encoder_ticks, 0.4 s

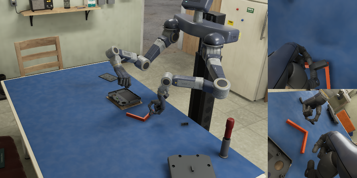R joints -4 60 -6 54 47 -105 -84, 577 -26 916, 14 7 -99, -27 96 3, 10, tips 17 29 106, 18 65 108, 6 43 74, -9 40 66, -21 39 60. L joints 55 68 -93 99 71 -76 -166, 500 177 827, 63 -44 -64, 60 -25 76, 5, tips 18 -32 107, 19 -59 108, 7 -45 63, -10 -43 56, -22 -42 51. Torso joints 529. Base. Camera 1356 1382 1728, -46 -76 -45, -86 51 2
1999,2729,1975,2666,2584,852,1089,10,17,29,106,18,65,108,6,43,74,-9,40,66,-21,39,60,2673,2824,989,3169,2857,1183,163,5,18,-32,107,19,-59,108,7,-45,63,-10,-43,56,-22,-42,51,529,0,0,2048

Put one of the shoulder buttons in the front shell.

1934,2711,1997,2623,2641,873,1075,10,17,29,107,18,65,108,7,44,74,-10,41,66,-21,39,60,2713,2742,929,3269,2643,1333,214,0,18,-34,105,19,-54,106,7,-44,65,-10,-43,57,-21,-41,52,529,0,0,2048
